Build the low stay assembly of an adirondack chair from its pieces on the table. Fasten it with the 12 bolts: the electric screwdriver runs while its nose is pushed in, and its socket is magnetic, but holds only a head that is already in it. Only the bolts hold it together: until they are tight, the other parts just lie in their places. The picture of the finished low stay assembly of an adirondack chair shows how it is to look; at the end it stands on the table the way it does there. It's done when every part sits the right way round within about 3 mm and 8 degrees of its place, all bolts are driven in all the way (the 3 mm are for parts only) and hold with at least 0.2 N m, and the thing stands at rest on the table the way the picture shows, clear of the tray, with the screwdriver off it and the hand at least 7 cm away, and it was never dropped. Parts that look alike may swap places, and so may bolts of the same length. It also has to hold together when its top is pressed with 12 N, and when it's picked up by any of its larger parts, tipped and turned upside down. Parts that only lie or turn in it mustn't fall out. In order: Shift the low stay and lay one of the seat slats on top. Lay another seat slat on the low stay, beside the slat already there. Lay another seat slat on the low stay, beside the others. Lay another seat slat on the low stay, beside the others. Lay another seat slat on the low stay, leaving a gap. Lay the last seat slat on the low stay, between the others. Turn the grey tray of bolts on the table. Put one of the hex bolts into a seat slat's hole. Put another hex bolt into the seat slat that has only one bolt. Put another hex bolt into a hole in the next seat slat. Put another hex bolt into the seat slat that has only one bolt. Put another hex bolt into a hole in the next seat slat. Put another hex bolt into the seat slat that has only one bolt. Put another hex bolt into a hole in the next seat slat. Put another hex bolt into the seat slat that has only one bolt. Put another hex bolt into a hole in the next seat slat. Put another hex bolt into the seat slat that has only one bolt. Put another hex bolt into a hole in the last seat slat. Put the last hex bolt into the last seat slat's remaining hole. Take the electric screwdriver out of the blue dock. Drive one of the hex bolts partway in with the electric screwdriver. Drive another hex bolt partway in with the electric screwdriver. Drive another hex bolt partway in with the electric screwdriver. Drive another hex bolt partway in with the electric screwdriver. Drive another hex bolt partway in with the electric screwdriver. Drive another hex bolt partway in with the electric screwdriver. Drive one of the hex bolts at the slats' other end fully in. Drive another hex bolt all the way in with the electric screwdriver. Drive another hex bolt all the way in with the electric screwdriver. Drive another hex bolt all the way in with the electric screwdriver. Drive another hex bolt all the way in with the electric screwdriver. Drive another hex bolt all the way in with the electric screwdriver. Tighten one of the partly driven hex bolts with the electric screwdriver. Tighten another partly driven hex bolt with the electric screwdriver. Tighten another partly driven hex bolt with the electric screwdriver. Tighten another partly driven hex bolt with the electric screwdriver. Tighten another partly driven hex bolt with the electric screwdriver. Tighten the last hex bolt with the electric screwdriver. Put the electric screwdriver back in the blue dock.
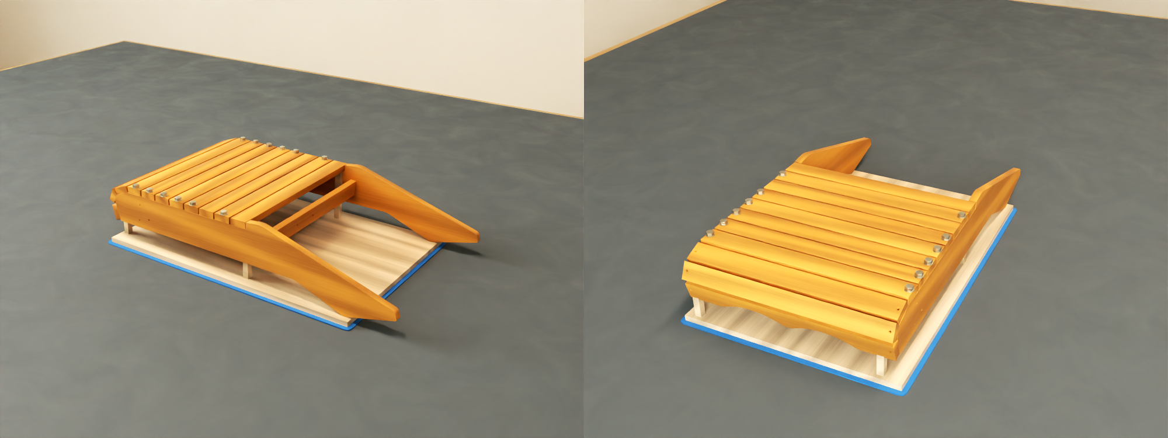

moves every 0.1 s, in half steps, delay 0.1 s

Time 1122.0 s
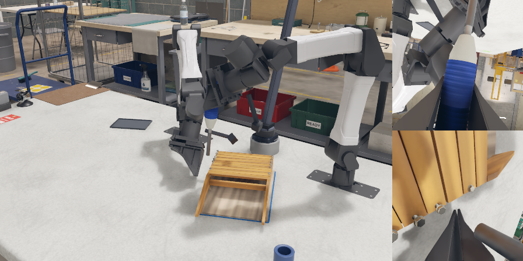C523 R497646515479576439487436424002 L506595520431542560434499425037

R506504540 L501512514496506500500
R504504538 L501512510
R503504530
L495498507
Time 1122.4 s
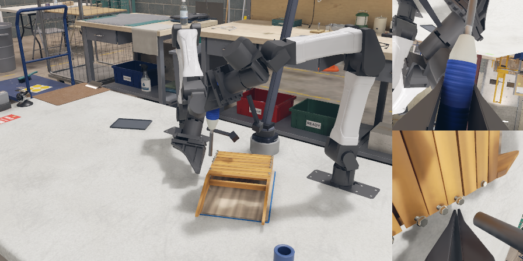C523 R499646519479577439488436424002 L507598522434544561433501426037

R500504518
hold
L491486507497506510500
hold
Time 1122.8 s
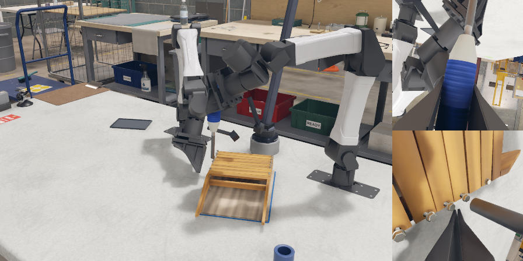C523 R499647520478577439488436424002 L507599522434545561433502426037

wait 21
L484472506499504514500
L480466504500506516500
L480468504502504516500
L480472502501504514500
L480476502501504512500
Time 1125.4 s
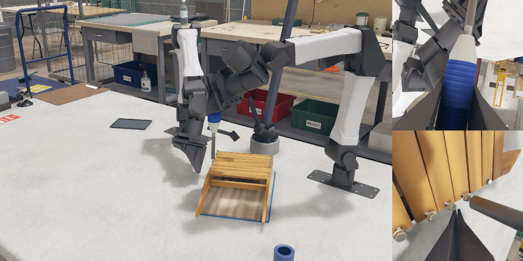C523 R499647520478577440488436424002 L507600522435546561433502426037

L480478500
hold
hold
L484470504499504514500
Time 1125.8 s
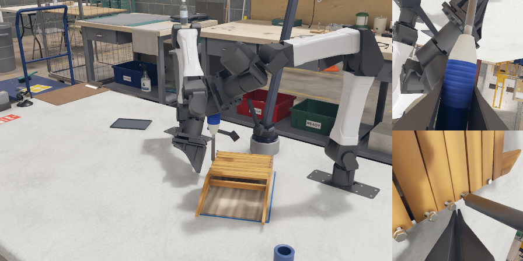C523 R499647520478577440488436424002 L507601522435546561433503426037

hold
hold
hold
hold
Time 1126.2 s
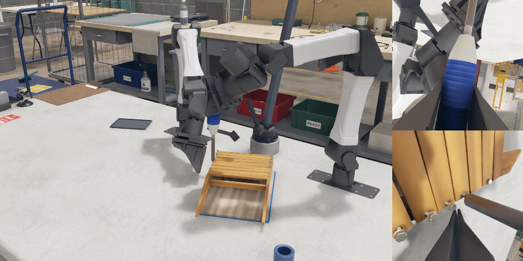C523 R499647520478577440488436424002 L507601522435546561433503426037

hold
hold
hold
hold
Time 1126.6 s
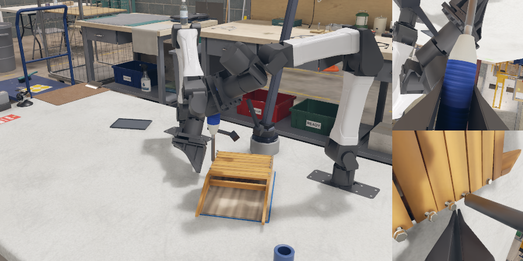C523 R499647520478577440488436424002 L507601522435546561433503426037

hold
hold
hold
hold
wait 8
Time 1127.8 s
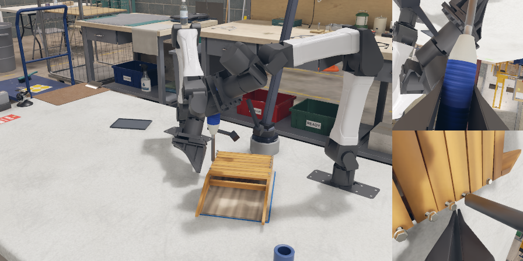C523 R499647520478577440488436424002 L507601522435546561433503426037

L486458503500504518500
L495436507499504526500
L497424508497506530500
L499422508
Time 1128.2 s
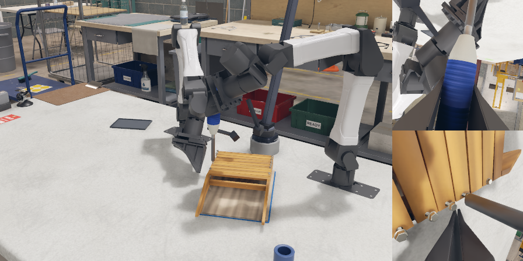C523 R499647520478577440488436424002 L507601522435546561433503426037

L497422506
L494428503497504528500
L492436499
L492438499498504524500
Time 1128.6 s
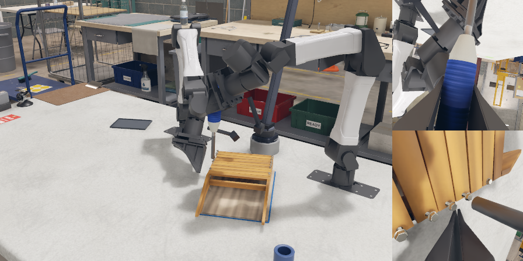C523 R499647520478577440488436424002 L508599522434545560433501426037

L492438499
L492438497
L490438497
L490438497498504524500
L488446499498504522500
L484460500500504518500
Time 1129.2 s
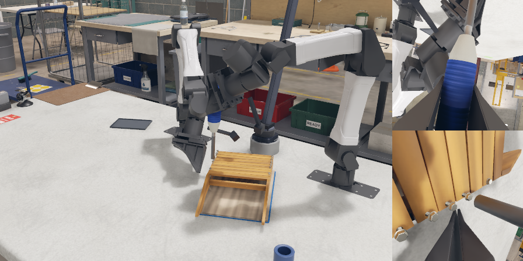C523 R499647520478577440488436424002 L507599521434545560434501425037

L480470498502504516500
L480476498501504514500
L480480498501504512500
L480482498501504510500
L480480498
hold
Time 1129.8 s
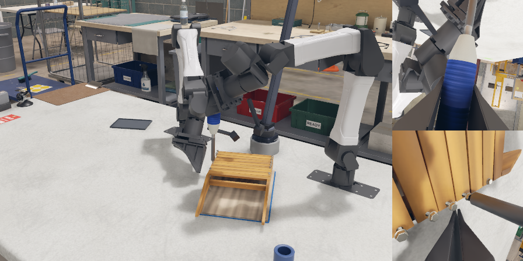C523 R499647520478577440488436424002 L507601521434546560434503425037

hold
hold
hold
hold
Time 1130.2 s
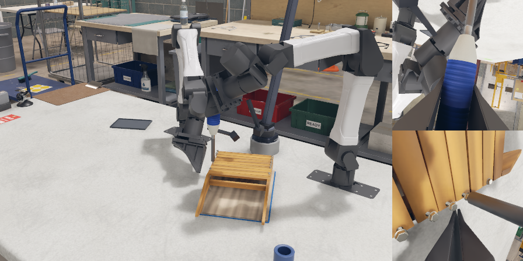C523 R499647520478577440488436424002 L507601521435546560434503425037

hold
hold
hold
hold
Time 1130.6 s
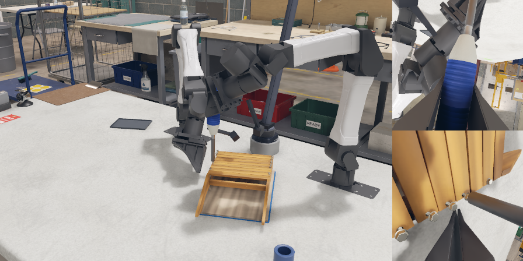C523 R499647520478577440488436424002 L507601521435546560434503425037

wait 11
L486456501500504518500
L492436505499504526500
L497424506497506530500
L497420506
L497422510
L493426515495510531500
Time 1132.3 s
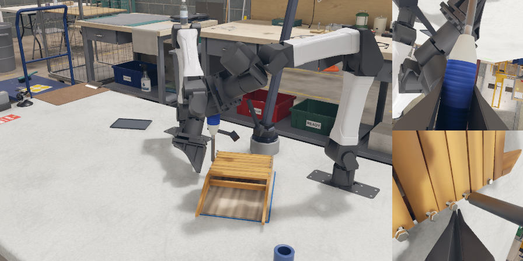C523 R499647520478577440488436424002 L507600521434546560434502425037

L491432515
L491436513495510529500
L491438513497508526500
L491438515500506524500
L494438517502506522500
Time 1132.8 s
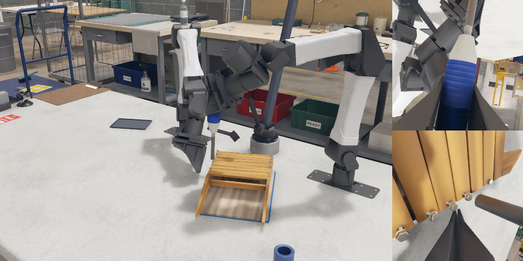C523 R499647520478577440488436424002 L507599521434545560433501426037

hold
L491444515502506520500
L485458514504506516500
L483466512503506514500
L483472510503506512500
L483476510
R499500510 L483480510503506510500
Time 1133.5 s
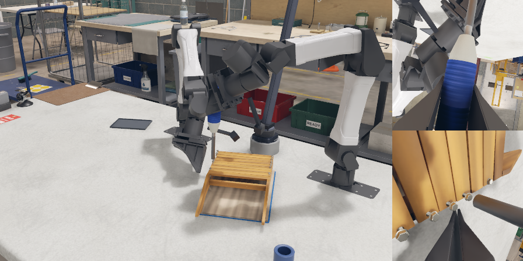C523 R499647520478577440488437424002 L507599522434545560433502425037

L483478510
hold
hold
hold
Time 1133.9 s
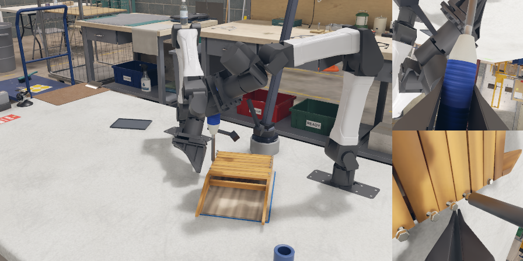C523 R499647520478577440488437424002 L507601521435546560433504426037

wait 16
L487466509
L491448509500506520500
L499428508499506528500
L499422508497506530500
L499420508
L497424512
L495430515499508526500
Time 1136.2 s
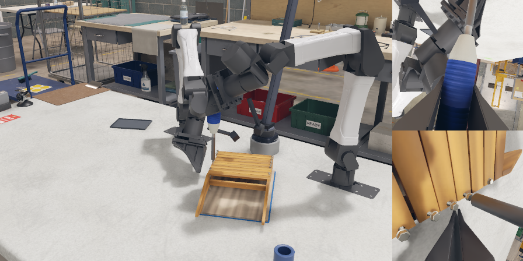C523 R499647521478577440488437424002 L508599521434545560433502425037

L493438515
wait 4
L491440513
L487452513500508520500
L481466512502508516500
L481472510501508514500
L479478510501508512500
L479480508501506510500
L479480508
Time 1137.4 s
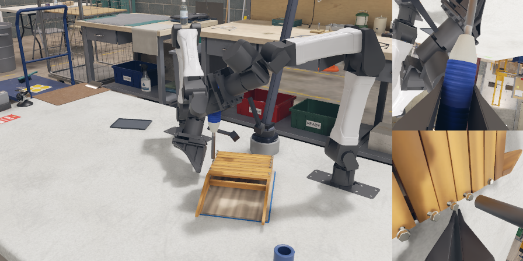C523 R499647521478577440488437424002 L507599522434545560433502426037

L483474510501506512500
L483468510
hold
hold
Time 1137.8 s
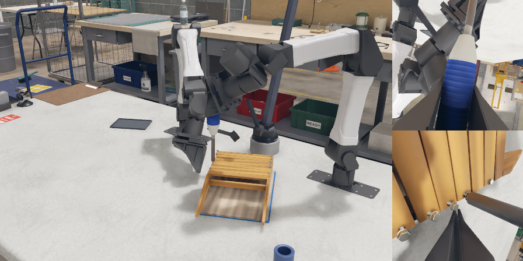C523 R499647521478577440488437424002 L507601522435546561433504426037

hold
hold
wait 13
L485464508500506516500
L484458502496504521500
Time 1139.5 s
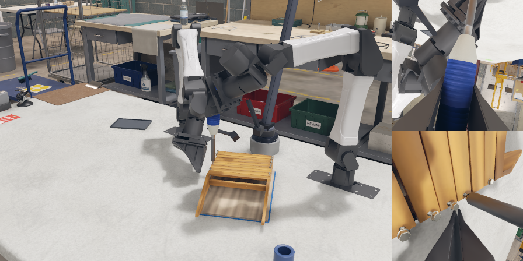C523 R499647521478577440488437424002 L507601522435546561433504426037

L484454498494504523500
hold
hold
L486454501
L486454501496506522500
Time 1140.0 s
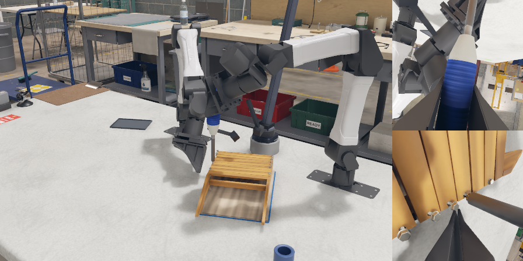C523 R499647521478577440488437424002 L507601521435546560433504426037

L486456503
hold
hold
L486460503498506518500
